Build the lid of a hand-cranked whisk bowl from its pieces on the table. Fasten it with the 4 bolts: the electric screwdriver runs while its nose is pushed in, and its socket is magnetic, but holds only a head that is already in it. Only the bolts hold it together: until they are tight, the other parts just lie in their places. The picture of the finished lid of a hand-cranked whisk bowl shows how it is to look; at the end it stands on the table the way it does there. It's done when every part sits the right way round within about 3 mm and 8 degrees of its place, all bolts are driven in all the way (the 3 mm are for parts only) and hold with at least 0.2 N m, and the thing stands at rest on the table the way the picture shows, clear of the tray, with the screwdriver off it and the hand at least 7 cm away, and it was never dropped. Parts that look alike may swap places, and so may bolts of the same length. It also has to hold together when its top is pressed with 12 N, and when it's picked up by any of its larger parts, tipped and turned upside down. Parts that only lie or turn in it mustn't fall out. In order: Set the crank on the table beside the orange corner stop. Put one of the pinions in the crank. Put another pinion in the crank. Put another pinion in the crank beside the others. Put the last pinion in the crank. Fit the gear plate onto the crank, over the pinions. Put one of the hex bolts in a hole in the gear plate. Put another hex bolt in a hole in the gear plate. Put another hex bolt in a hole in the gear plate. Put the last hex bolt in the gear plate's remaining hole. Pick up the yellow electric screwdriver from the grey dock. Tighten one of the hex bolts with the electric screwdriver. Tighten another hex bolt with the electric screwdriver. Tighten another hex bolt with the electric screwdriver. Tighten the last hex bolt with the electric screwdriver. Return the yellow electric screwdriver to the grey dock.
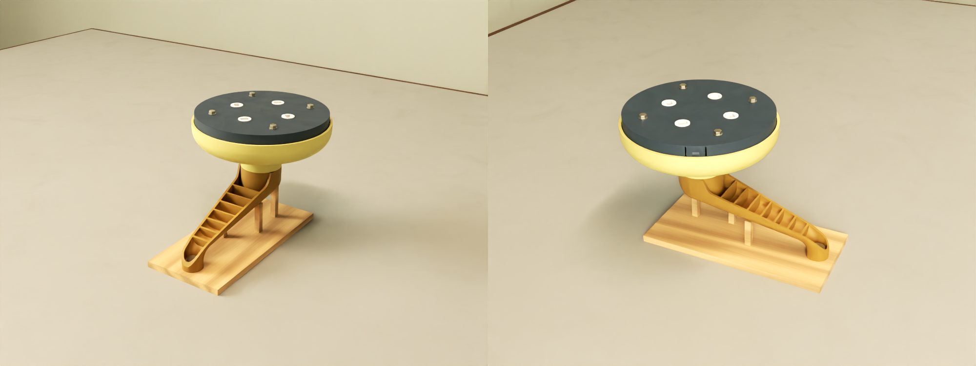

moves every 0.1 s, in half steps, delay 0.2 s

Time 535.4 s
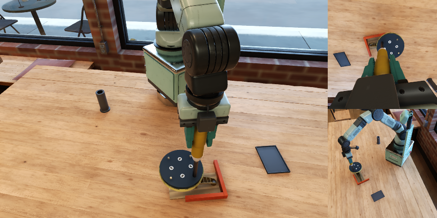C542 R518596327500600501400500492034e501504400

R500510500
hold
hold
hold
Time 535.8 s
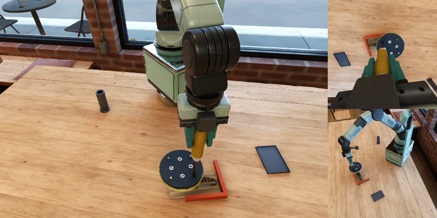C542 R518596327500600501400500492034e501504400

R500510500
hold
hold
R500510500
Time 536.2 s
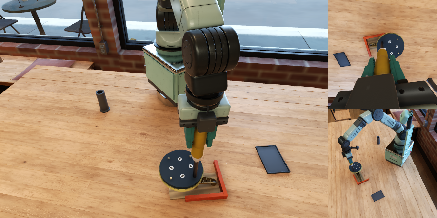C542 R518596327500600501400500492034e501504399

hold
hold
R500510500
hold
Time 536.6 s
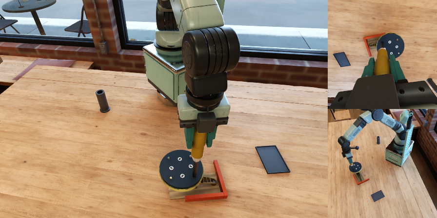C542 R518596327500600501400500492034e501504399

R500512500
hold
hold
hold
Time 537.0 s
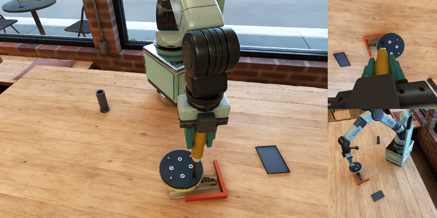C542 R518597327500600501400500492034e501504399

hold
hold
hold
hold
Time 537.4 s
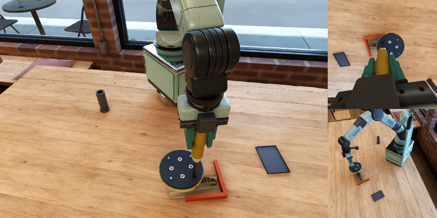C542 R518597327500600501400500492034e501504399

hold
hold
hold
hold
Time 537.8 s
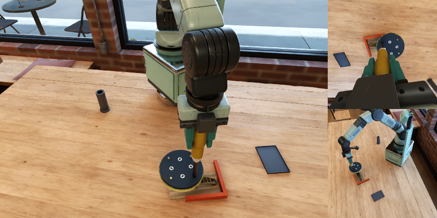C542 R518597327500600501400500492034e501504399

hold
hold
hold
hold
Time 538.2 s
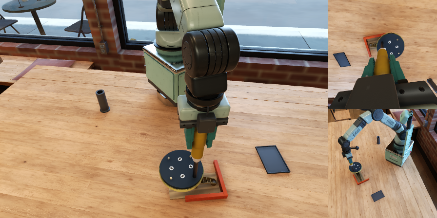C542 R518597327500600501400500492034e501504399

R501510502
R500502500
R502496499
R504496500499500503500
R512500501499500507500
R521502502499500513500
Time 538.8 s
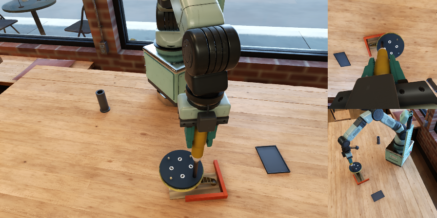C542 R518596327500600501400500492034e501504400

R529504500498500521500
R534504502497500523500
R532506503497500523500
R529506502498500521500
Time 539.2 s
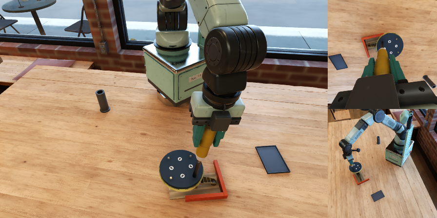C542 R522596328487599500401487492034e507504399

R531508501497500523500
R531510501497500523500
R529510502497498523500
R528510503498498521500
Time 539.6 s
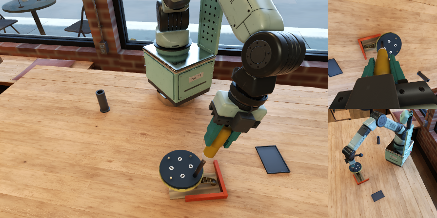C542 R529597328471596499405471493034e518507398

R522508501498500516500
R513504501498500510500
R506498499
R502492499
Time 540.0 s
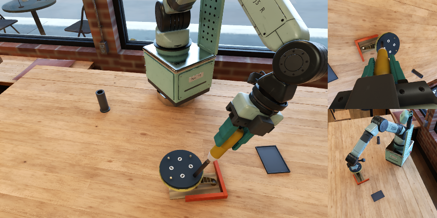C542 R534599328457590498410457493034e528511397

R502490499
hold
R500496500
hold
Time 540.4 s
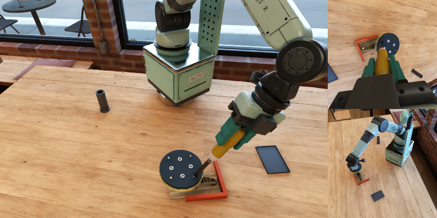C542 R534598328457590498410457493034e528511397

hold
Re511500504
hold
hold
R498498501501500502500
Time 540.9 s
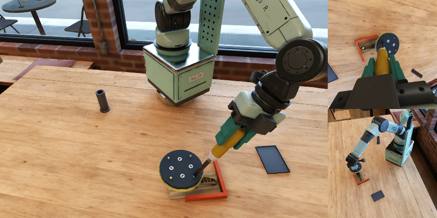C542 R534598328457590498410457493034e529511397

hold
hold
hold
hold
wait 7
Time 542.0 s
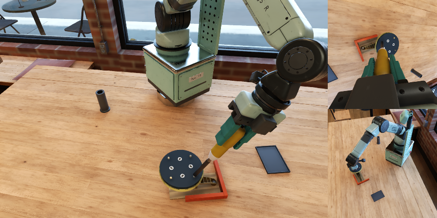C542 R534598328457590498410457493034e530511398

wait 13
R500496500
R500490500
R495482502499500498500
R479474507500500491500
R456468515502500484500
R433466526502500475500
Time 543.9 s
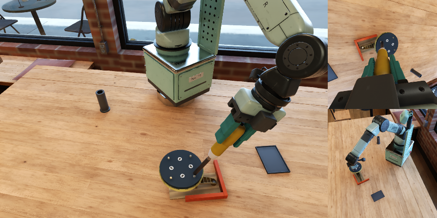C542 R534596329457590498410457493034e529510398

R420470532502500471500
R405472534502502466500
R406476535504502465500
R414482532503500468500
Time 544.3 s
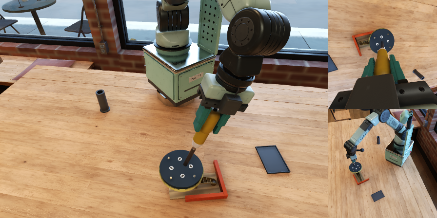C542 R519590334475597499403475492034e516500405

R426486526501500473500
R444490521500500480500
R470494511501500488500
R487496506
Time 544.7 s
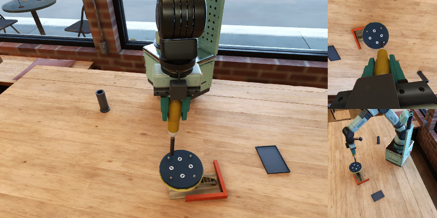C542 R502586341497600500400497493034e500493413

R496498502
hold
hold
hold
hold
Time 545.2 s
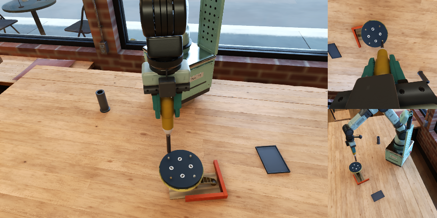C542 R500586342500600501400500493034e497492415

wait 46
R500502500
R499512503
R500522504
R498530505
R499528503
R498520501
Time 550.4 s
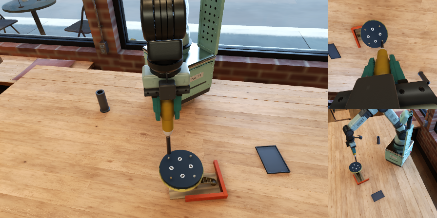C542 R500588342500600501400500493034e496492414

R500508500
hold
hold
hold
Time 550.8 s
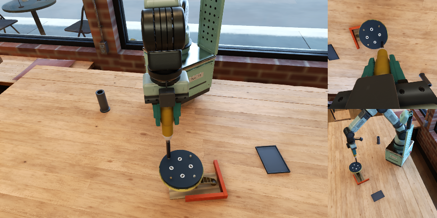C542 R499593342500600501400500493034e496494413

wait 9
R501498497502500499500
R500500496
R501504497503500501500
R499506498
R500506500500500500500
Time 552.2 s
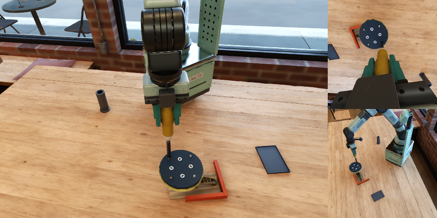C542 R500593342501600502400501493034e496494412

R500504500
R500504500
R499504498
hold
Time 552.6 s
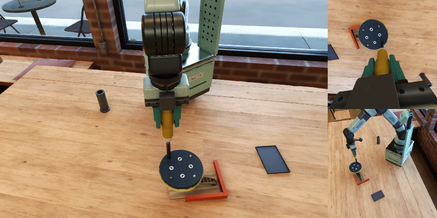C542 R500595342500600502400500493034e496495411

R500504500
R500506500
hold
R500506500
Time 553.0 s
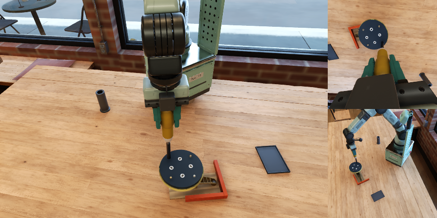C542 R500595342500600503400501493034e496495411

R500506500
R500508500
hold
R500510500
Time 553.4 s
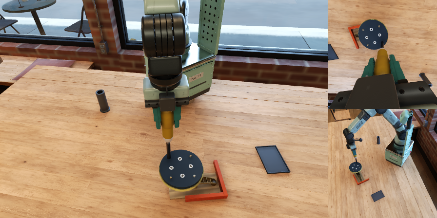C542 R500595342500600503400501493034e496495411

hold
R500510500
R500510500
hold
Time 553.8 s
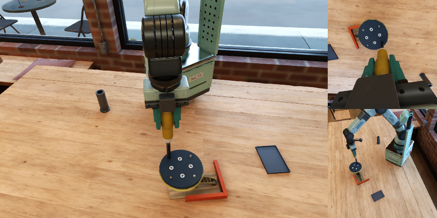C542 R500595342500600503400501493034e496495411

hold
R500510500
hold
hold
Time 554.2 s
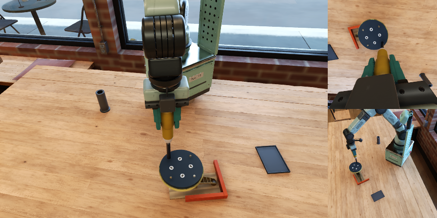C542 R500596342500600503400500493034e496495410

R500510500
hold
R500512500
hold
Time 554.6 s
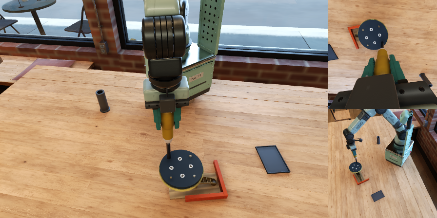C542 R500596342500600503400500493034e496495410

hold
hold
R500512500
hold
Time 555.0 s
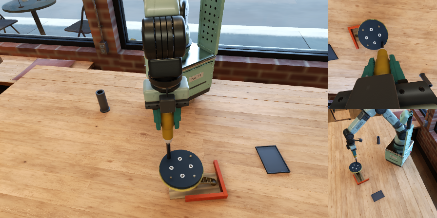C542 R500596342500600503400500493034e496495410

hold
R500512500
hold
R500512500
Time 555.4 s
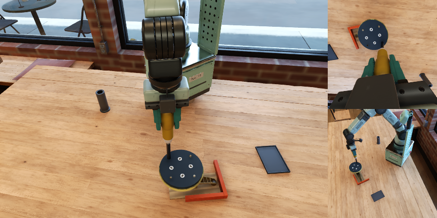C542 R500596342500600503400500493034e496495410

hold
R500514500
hold
hold
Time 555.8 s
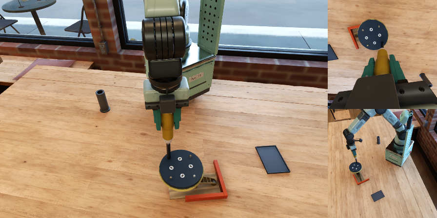C542 R500596342500600503400500493034e496495410

hold
hold
hold
hold
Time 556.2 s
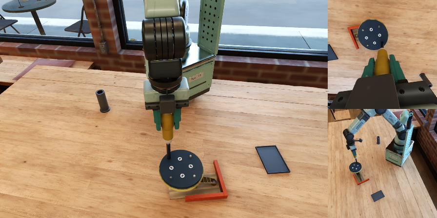C542 R500596342500600503400500493034e496496410

hold
Re486504498
hold
hold
